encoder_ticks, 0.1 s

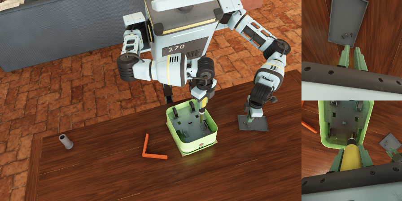R joints 125 19 -94 89 102 -91 40, 505 -53 1043, 0 0 -100, -50 87 0, 36. L joints 87 34 -70 88 70 -93 -59, 539 195 854, -2 -4 -100, 95 -32 -1, 14. Torso joints 439. Base. Camera 1095 -323 1862, -64 5 -77, 23 97 -13
3473,2260,983,3057,3206,1015,2500,36,3033,2436,1255,3044,2848,993,1372,14,439,0,0,2048

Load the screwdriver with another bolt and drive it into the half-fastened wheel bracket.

3476,2260,985,3057,3208,1012,2500,26,3030,2444,1227,3043,2828,1016,1271,14,438,0,0,2048
